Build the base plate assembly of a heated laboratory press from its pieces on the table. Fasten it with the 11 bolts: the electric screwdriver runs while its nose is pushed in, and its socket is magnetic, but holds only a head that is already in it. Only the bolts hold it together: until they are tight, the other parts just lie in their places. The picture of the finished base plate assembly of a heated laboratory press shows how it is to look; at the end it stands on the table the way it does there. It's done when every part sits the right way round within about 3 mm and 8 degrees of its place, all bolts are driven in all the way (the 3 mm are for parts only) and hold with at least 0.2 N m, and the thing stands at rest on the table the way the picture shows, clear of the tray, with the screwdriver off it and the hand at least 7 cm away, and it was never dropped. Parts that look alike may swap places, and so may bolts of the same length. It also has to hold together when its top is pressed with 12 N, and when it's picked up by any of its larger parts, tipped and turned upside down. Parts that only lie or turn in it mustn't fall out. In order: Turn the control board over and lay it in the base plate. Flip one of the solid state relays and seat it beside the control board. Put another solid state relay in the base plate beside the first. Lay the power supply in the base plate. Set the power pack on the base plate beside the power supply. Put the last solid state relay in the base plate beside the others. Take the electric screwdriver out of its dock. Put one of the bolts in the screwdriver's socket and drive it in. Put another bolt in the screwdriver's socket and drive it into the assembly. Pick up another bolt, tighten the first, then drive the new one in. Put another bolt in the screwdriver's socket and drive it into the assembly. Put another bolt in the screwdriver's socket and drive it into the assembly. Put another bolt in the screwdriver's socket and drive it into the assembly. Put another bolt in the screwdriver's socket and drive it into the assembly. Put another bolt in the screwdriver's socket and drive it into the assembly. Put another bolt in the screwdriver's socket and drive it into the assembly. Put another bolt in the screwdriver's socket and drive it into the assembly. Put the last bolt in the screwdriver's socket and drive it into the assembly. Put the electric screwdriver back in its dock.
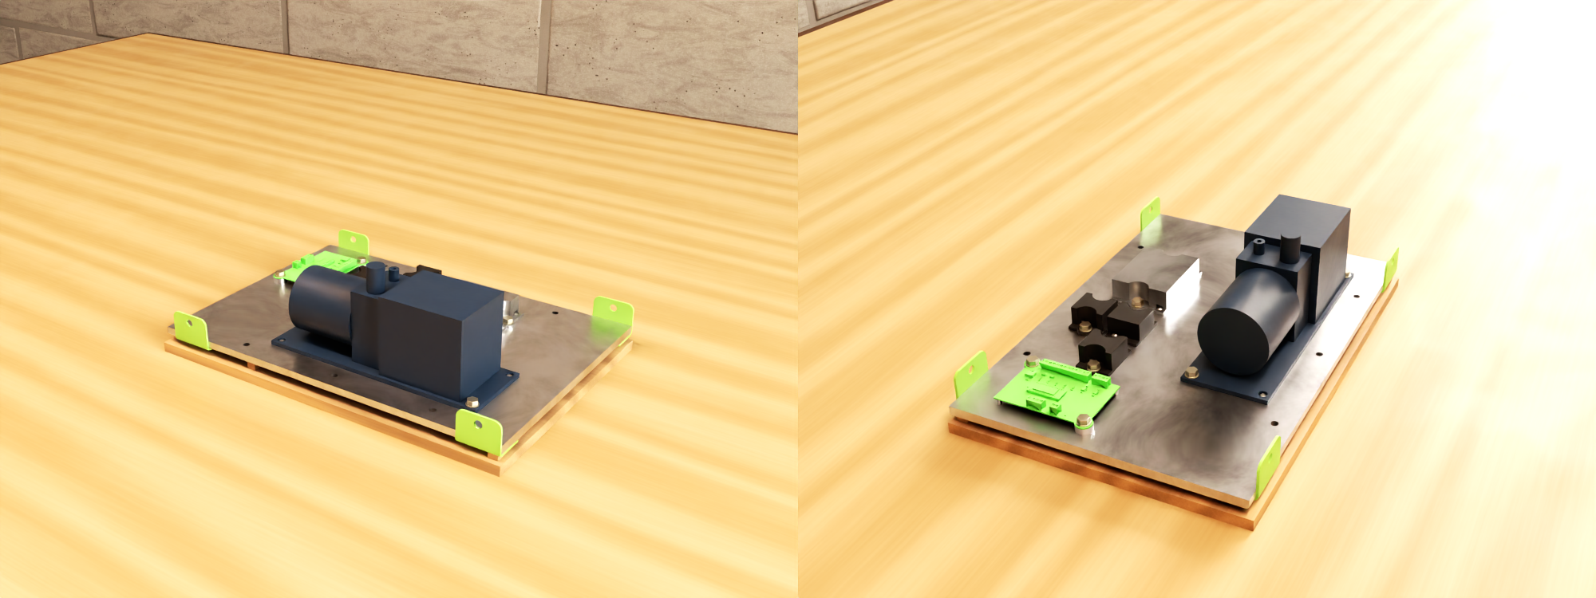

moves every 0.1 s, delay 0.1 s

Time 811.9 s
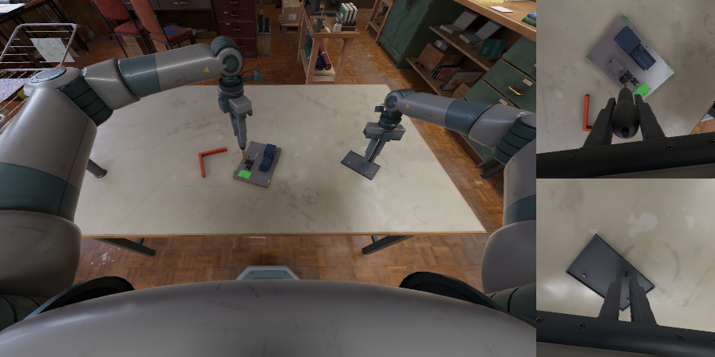C557 R617658377498598479599500490014e640565313 L480620374500600500558500418034e404556335 E499556

hold
hold
hold
hold
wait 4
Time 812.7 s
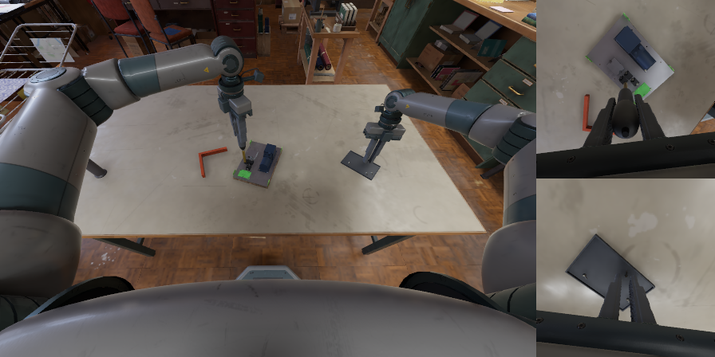C557 R617658377498598479599500490014e640565313 L480620374500600500558500418034e404555335 E499556

hold
hold
hold
hold
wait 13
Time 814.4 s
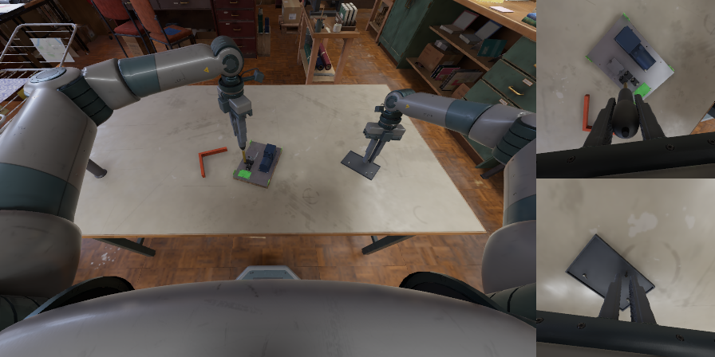C557 R617658377498598479599500490014e640565313 L480620374500600500558500418034e404555335 E499556

hold
hold
hold
hold
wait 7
